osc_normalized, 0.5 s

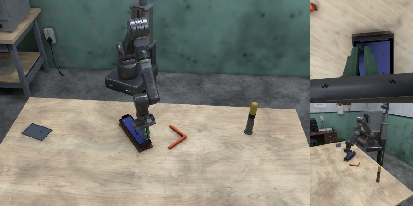R 496 377 66, 11 18 -98, 84 -54 -1, 8. Base. Camera 1584 1017 1344, -68 -37 -64, -46 89 -2

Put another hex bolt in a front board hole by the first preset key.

[-0.004, 0.007, -0.057, 0.000, 0.000, 0.000, 0.99, 0.000, 0.000, 0.000]
